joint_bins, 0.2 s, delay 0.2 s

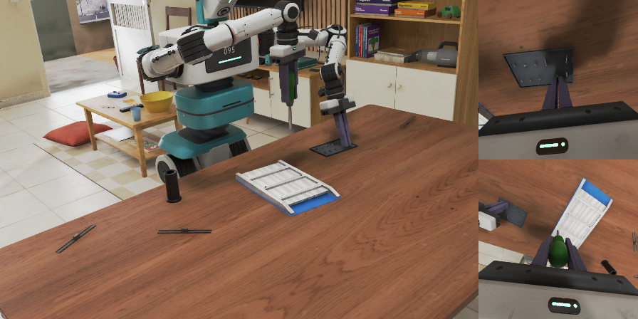R joints 107 10 -83 85 -73 101 -114, 421 11 261, 0 0 -100, 21 -98 0, 35. L joints 78 72 -97 127 60 -66 56, 418 291 20, 31 -3 -95, 9 100 0, 4. Torso joints 300. Base. Camera 1553 -1097 722, -73 57 -39, 64 77 -7

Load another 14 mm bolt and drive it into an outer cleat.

128 128 128 128 128 128 128 0 130 123 130 121 141 122 121 28 128 128 128 128
